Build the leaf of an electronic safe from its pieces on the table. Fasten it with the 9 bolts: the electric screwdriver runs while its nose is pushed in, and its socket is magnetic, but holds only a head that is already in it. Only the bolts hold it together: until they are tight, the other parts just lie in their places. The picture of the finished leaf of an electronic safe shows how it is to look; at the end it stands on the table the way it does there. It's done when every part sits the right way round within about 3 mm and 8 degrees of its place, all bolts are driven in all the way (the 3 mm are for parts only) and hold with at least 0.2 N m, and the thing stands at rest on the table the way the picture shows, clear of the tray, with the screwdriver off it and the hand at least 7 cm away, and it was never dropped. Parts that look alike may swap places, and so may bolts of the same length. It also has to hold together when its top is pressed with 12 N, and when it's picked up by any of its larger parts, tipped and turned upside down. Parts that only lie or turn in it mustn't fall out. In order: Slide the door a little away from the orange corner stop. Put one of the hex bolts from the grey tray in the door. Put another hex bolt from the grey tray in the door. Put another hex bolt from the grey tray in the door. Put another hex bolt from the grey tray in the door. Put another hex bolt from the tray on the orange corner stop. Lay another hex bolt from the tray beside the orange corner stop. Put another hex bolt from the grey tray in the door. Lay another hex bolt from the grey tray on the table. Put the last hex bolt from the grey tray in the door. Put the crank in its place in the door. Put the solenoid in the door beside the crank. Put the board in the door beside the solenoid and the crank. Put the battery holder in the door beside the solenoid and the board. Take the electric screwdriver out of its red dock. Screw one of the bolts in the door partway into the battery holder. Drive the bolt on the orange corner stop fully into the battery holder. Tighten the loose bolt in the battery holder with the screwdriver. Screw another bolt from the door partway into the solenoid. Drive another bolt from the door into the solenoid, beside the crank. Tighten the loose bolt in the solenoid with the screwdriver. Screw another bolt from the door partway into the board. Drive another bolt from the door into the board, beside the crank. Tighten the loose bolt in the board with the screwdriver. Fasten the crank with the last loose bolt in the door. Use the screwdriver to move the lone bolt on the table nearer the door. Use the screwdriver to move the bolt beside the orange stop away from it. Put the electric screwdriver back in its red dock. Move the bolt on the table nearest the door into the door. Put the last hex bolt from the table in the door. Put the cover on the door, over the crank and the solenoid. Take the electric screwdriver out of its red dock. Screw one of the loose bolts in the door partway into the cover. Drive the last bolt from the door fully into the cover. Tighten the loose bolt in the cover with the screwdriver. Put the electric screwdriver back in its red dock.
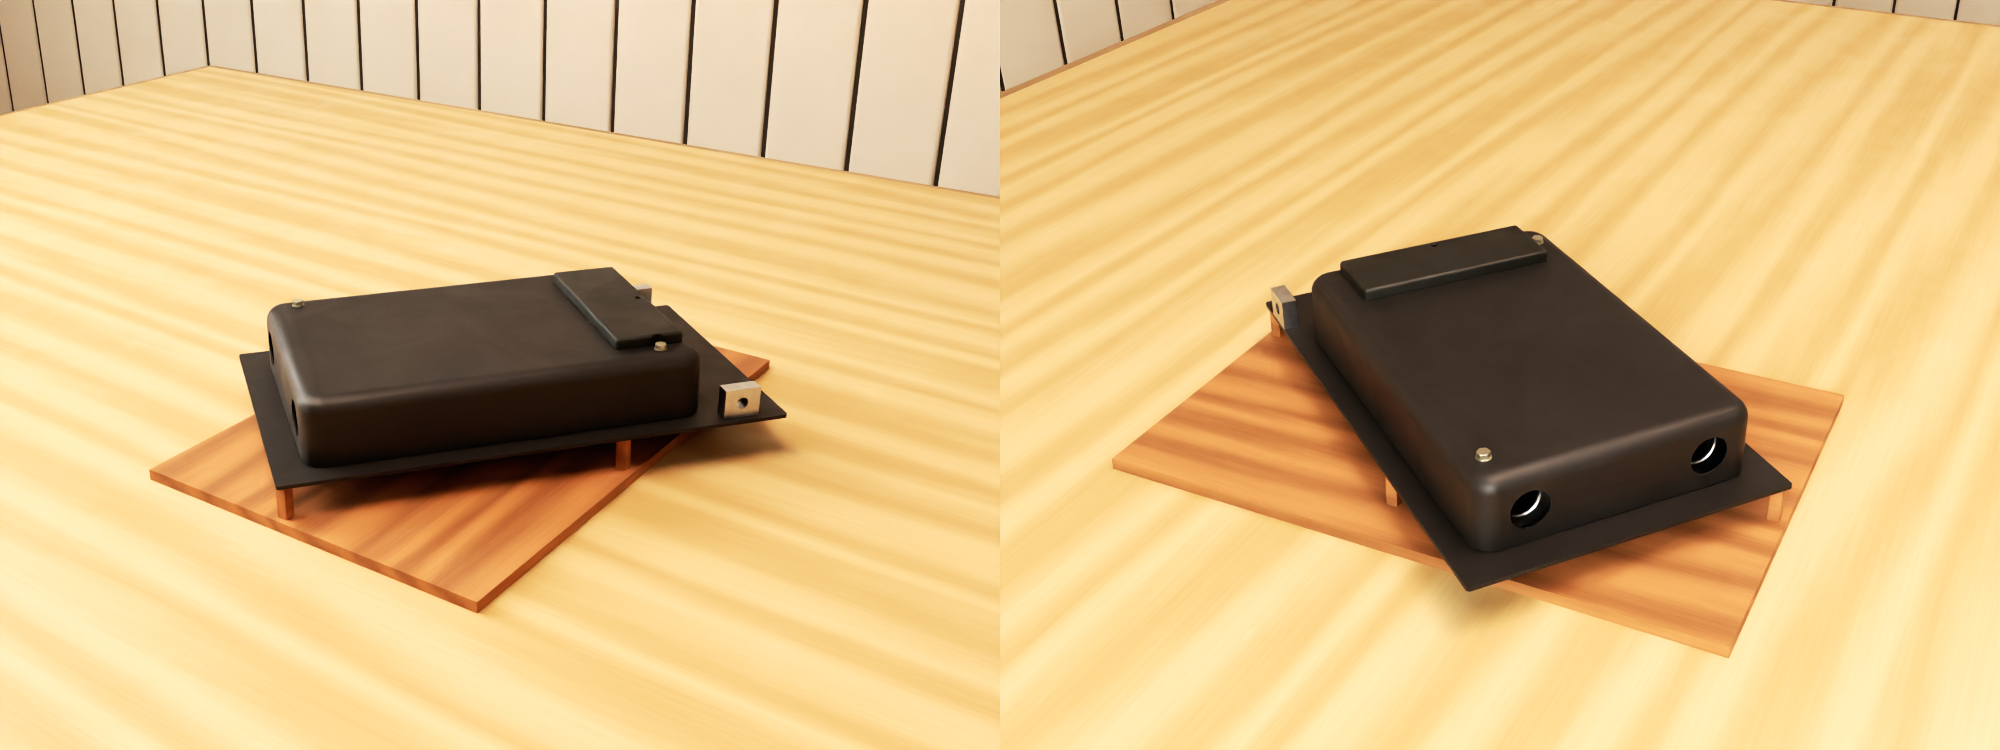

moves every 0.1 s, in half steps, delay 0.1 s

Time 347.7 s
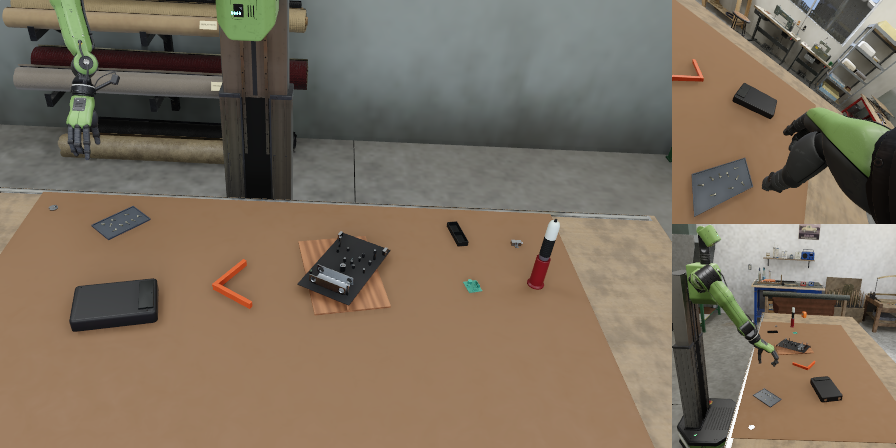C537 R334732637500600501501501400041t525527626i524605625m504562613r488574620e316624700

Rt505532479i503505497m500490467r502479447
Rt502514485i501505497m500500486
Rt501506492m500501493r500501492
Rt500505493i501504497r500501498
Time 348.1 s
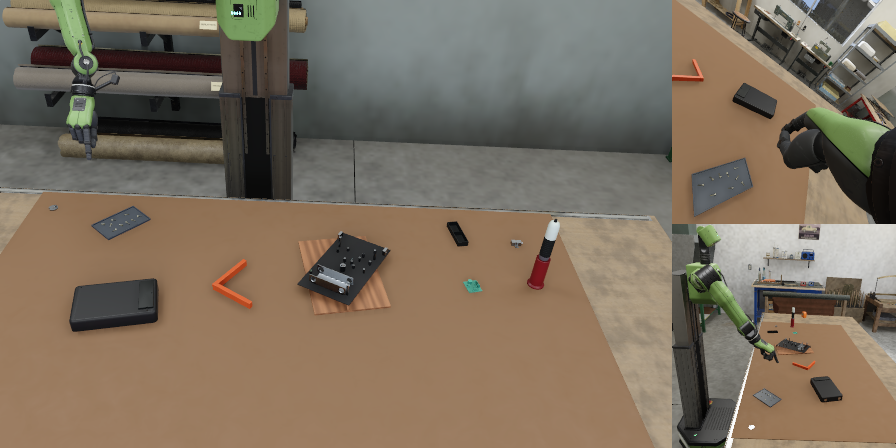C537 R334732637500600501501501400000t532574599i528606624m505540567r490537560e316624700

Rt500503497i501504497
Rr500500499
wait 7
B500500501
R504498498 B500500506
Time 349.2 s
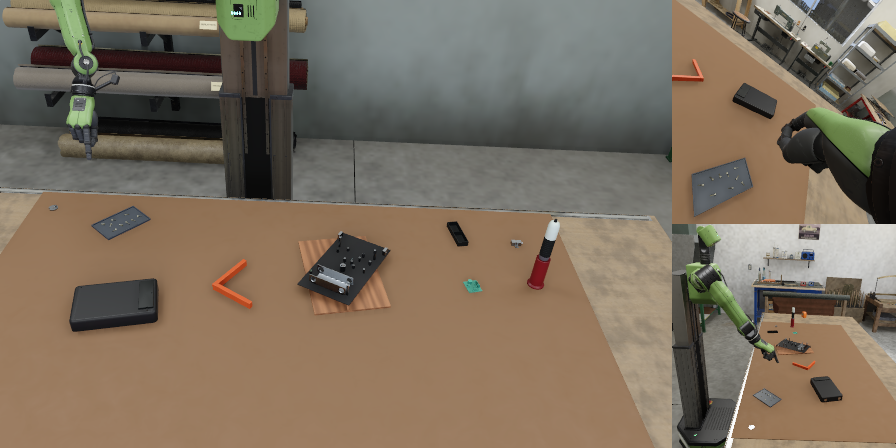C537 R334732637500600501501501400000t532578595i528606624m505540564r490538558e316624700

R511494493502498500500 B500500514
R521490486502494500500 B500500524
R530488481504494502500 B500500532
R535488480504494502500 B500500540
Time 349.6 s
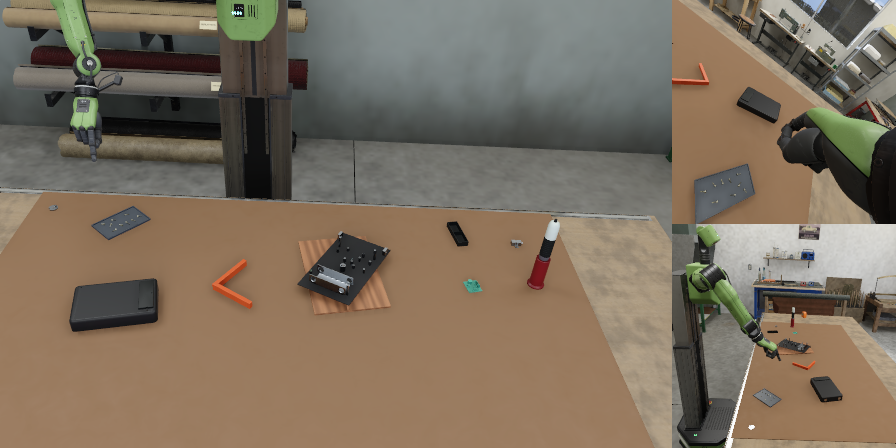C537 R342731631500600502508502400000t532578595i528606624m505540564r490538558e323621689

R533488483504494503500 B500500548
R533488484504494503500 B500500555
R532490486503494503500 B500500562
R532492488503494505500 B500500567
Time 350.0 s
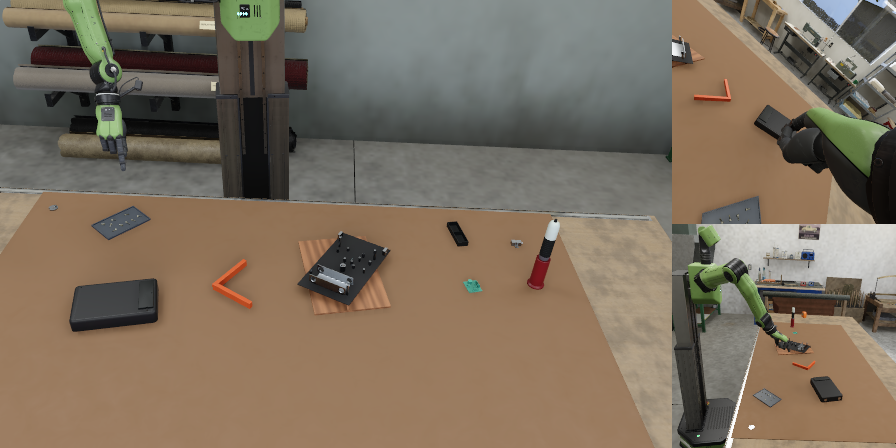C537 R363729618498600504523505403000t532578595i528606624m505540564r490538558e337617672

R531492488 B500500573
R529492491501496503500 B500500577
R526494496501496503500 B500500581
R521496497501498503500 B500500583
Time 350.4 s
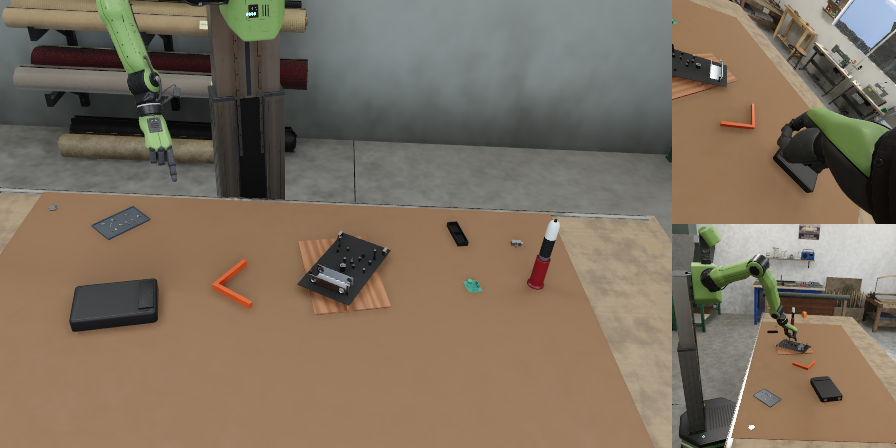C537 R404727604493600505548508413000t532578595i528606624m505540564r490538558e373613645

R519498499501498503500 B500500586
R514498500 B500500587
R512498501499498502500 B500500588
R507498501 B500500587
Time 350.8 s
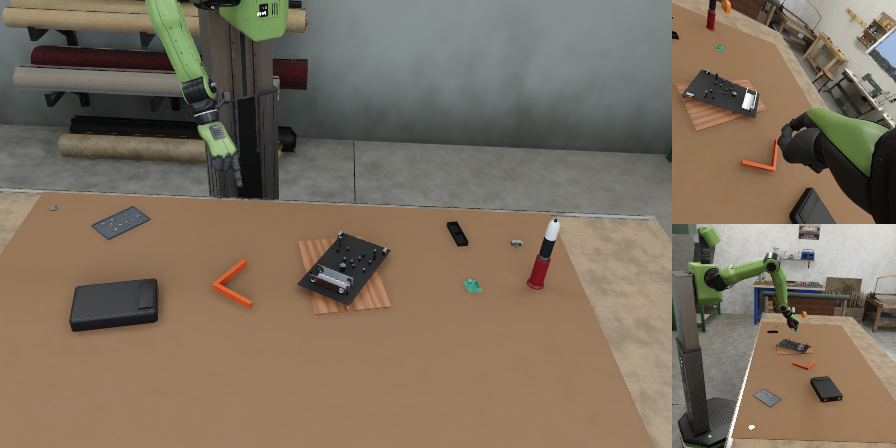C537 R439727602491599504566509426000t532578595i528606624m505540564r490538558e398612635

R501498501 B500500585
R494498500 B500500583
R489500499500502497500 B500500580
R485500496 B500500575
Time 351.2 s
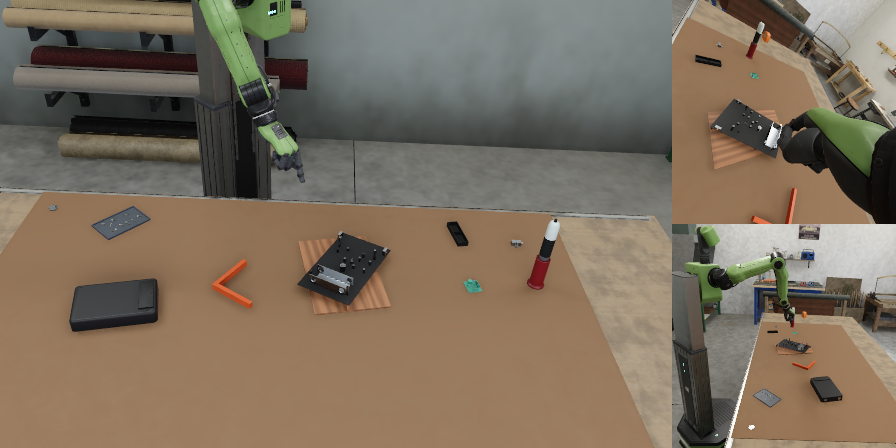C537 R477727608490599501583509444000t532578595i528606624m505540564r490538558e429612630

R482500495501502497500 B500500570
R479502491501502497500 B500500564
R477504489501504497500 B500500558
R475504487502504495500 B500500552
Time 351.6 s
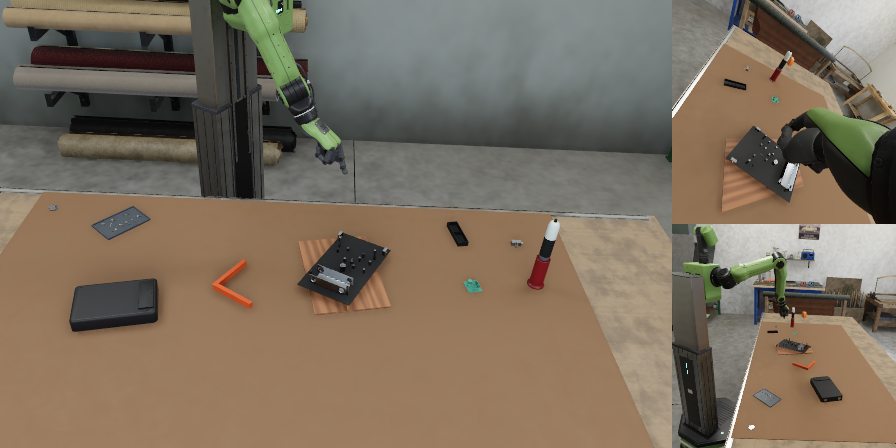C537 R502727618491600500592508461000t532578595i528606624m505540564r490538558e449613630

R473506485502504495500 B500500544
R471508483501504496500 B500500536
R471510480501504496500 B500500527
R470510477501506496500 B500500519
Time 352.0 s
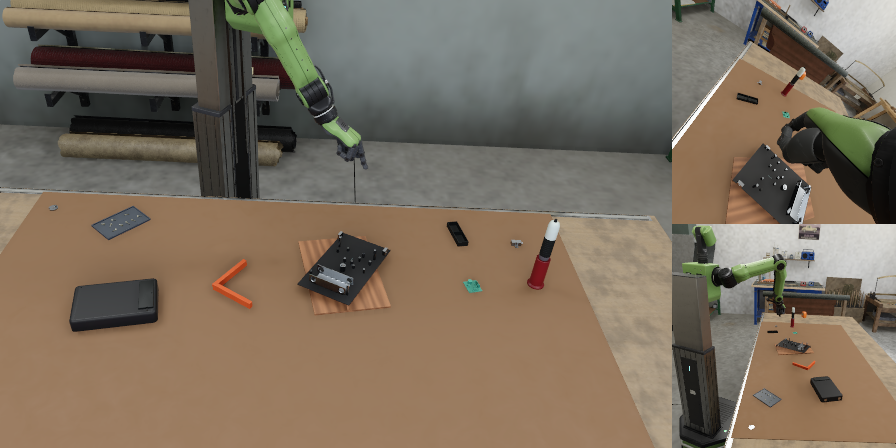C537 R515729625495600500596505471000t532578595i528606624m505540564r490538558e456618628

R471512477501506496500 B500500510
R470512479501506496500
R474512480501506496500
R482508486
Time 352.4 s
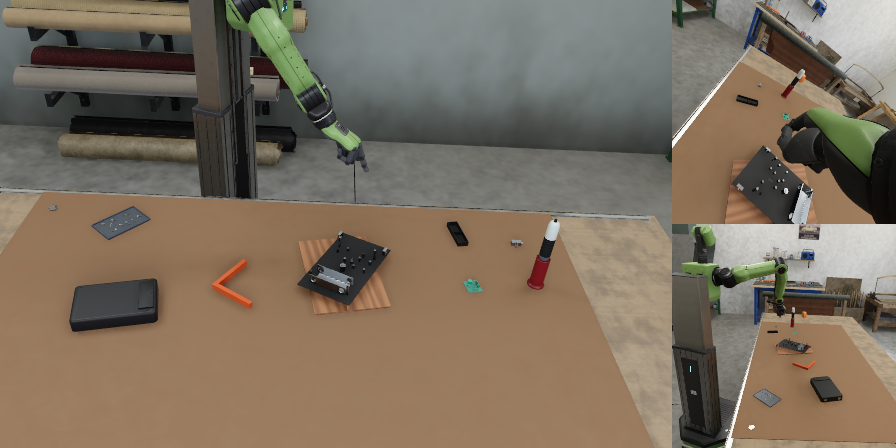C537 R514731623498600501596503471000t532578595i528606624m505540564r490538558e450622626

R490504492500504498500
R497502497
hold
hold
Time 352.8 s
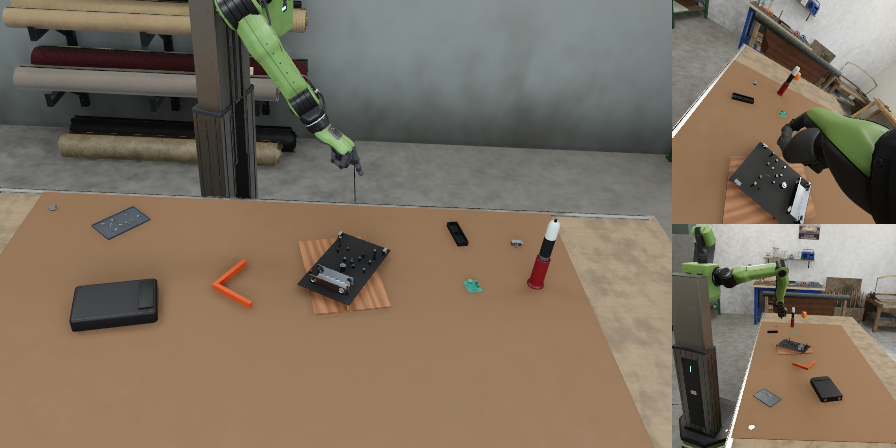C537 R511732620499600501595501468000t532578595i528606624m505540564r490538558e445624624

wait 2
R500500502
R500500500
E495499
E477497
E448492
